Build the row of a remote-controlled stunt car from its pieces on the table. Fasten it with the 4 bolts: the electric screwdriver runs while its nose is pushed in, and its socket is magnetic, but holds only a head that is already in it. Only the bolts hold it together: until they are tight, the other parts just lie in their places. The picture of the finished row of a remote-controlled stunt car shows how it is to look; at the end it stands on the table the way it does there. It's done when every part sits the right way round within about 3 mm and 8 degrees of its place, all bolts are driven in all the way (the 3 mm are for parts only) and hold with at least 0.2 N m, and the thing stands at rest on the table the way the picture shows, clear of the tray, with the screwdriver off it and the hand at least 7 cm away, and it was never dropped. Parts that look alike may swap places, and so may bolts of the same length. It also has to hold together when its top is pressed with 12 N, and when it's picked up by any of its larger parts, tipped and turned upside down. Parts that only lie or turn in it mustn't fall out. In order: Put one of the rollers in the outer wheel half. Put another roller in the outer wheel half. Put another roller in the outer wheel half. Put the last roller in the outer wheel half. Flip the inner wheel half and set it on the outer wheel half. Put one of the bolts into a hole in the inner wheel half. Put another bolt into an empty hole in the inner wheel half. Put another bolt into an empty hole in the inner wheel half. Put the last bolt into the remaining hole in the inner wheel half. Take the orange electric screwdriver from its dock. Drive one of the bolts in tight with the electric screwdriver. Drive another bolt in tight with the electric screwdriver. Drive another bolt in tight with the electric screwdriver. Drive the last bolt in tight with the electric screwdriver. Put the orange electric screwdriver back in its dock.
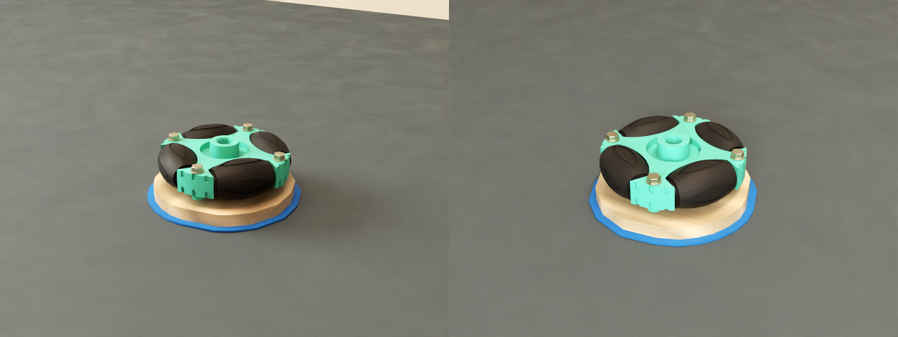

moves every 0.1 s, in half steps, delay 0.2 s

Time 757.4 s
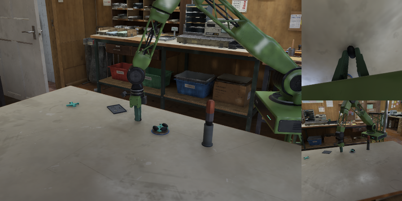C521 R484652574502600499522501597020e535485574

R534462474494466490500
R548466463490456487500
R559478454489450486500
R565492450488448484500
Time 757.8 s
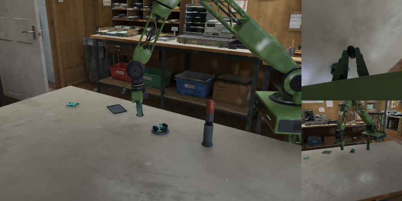C521 R489644570509600497501503600020e540480572

R567498449485448483500
R560506456484454486500
R549512465486464490500
R535516476490476492500
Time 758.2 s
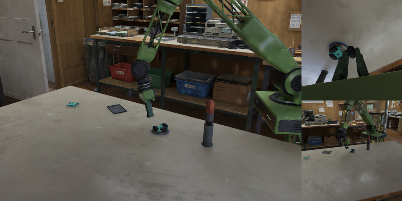C521 R503642559522597493463515592020e542478566

R519520486495486496500
R506520494
R502514499
R498506501
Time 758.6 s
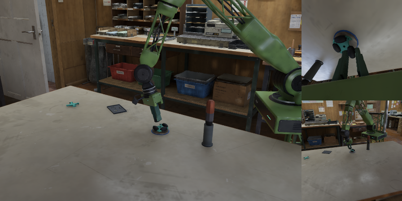C521 R509646555527596491449522583020e539481563

R498502501
hold
R500500500
hold
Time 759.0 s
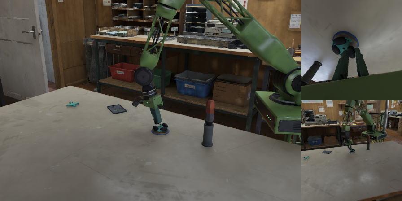C521 R509647555527596491450522584020e539481563

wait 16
R499502498499500498500
R498508497
R496510498
R496508498
R497506499
R497508499
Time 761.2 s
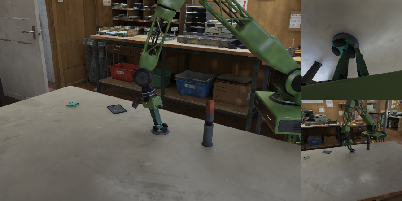C521 R508649554528596491450523583020e537483563

R497508499498500504500
R499508498493500511500
R498506497488500519500
R498504497485500521500
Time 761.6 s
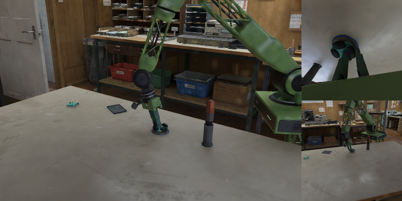C521 R508650554526596490449523583020e537483564

R497502499487500517500
R499500498495500508515
R500500500501500502508
hold
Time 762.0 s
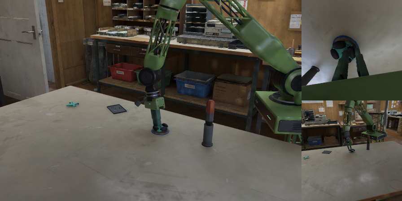C521 R507651554513597481446523581020e539481567

hold
hold
hold
hold
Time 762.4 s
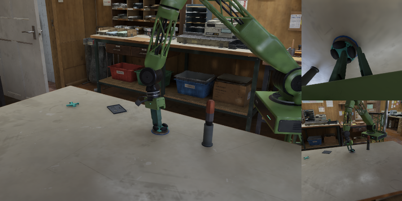C521 R508651554513597481446522581028e539481567

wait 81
R500496500
R500490500
R500482500
R500476500500500500540
R501466502500500500540
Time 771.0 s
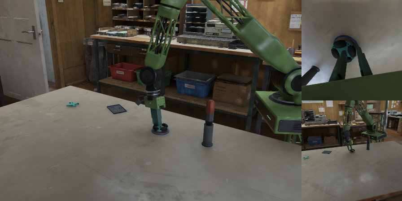C521 R507649554513597481446522581028e541479567

R501458502500500500540
R500464500500500500533
R499478498
R499488498
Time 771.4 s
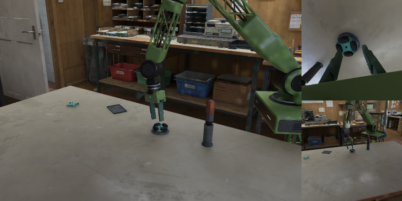C521 R508641554512597481446522581071e546474567

hold
hold
hold
hold
B502499499
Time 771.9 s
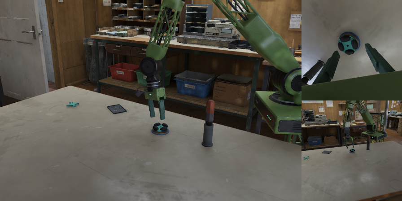C521 R507640554513597481446522581076e547472567

B511494494
B523487486
B530483482
B527485483
B515492491
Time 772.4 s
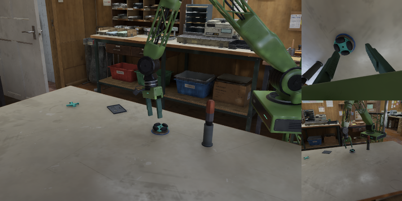C521 R501640563512597481449522583076e539473577

hold
hold
hold
hold
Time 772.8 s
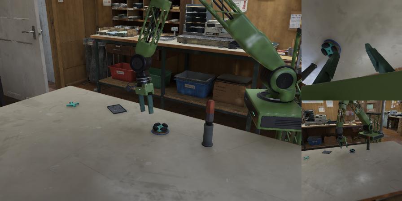C521 R495640570512597481451523584076e535472582

hold
hold
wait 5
R495500503500502500500
R486500508500506500500
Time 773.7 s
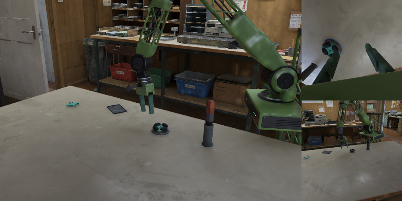C521 R495640570512597481450522584076e535473582

R478502514497512499500
R469502519496516498500
R454502528494524499500
R438500536493534497500
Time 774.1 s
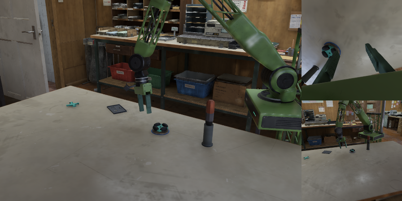C521 R491640573511597478458524587076e534474585

R425498546492542495500
R414498551490548495500
R412498552488552491500
R411500550486554490500
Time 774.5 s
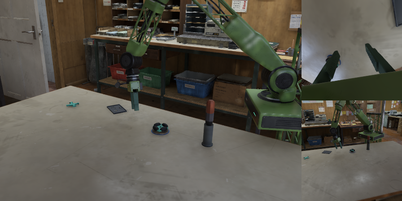C521 R475640582506595470487531594076e529480595

R410500549485556488500
R411500550484556486500
R408500550483556484500
R410500549481554484500
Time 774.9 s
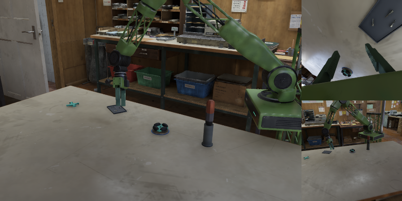C521 R455639593501591458530540587076e522489607

R411500550479554482500
R410502551479554478500
R408504550478552476500
R408504550478550476500
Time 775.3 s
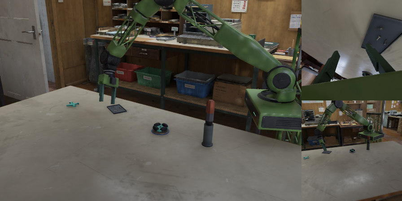C521 R435639604494584446568543560076e515503619

R413502549478548476500
R416502550479546473500
R412502552479544473500
R408502552477542474500
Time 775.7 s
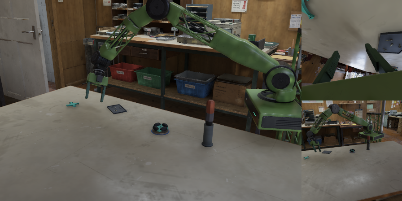C521 R415639615489576436591533523076e508520629

R408504552476540473500
R411508553476536473500
R424512545481530477500
R439514535484522482500
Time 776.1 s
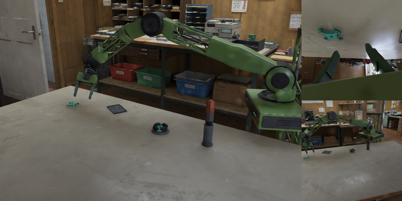C521 R395639627485567427599513491076e501544639

R461516520488516489500
R479524511494510494500
R493514504
R497514502
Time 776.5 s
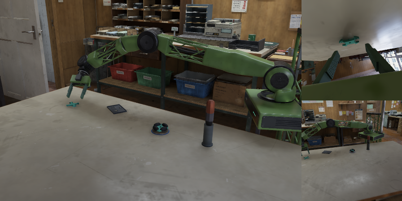C521 R386643632483562424598501478076e497563643

hold
R500502500
hold
hold
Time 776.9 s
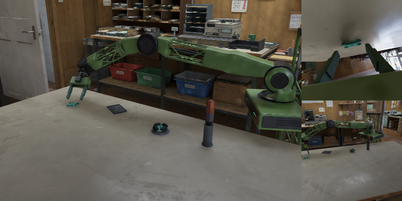C521 R386645633482562424598501478076e497564644

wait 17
R500506496499502498500
R496512490
R496518486
R498520485
